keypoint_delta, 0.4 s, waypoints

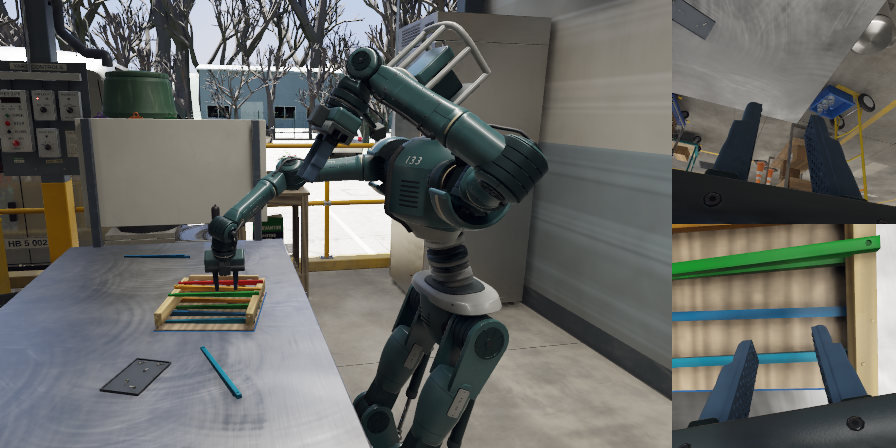R -320 508 1376, -7 92 39, 98 0 19, 42. L -49 107 859, -50 86 -15, 29 0 -96, 34. Base. Camera 1387, 0 22 97, 100 -1 0

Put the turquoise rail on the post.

R500500499500500501500500501 L500500499500501500500501500 B502497614
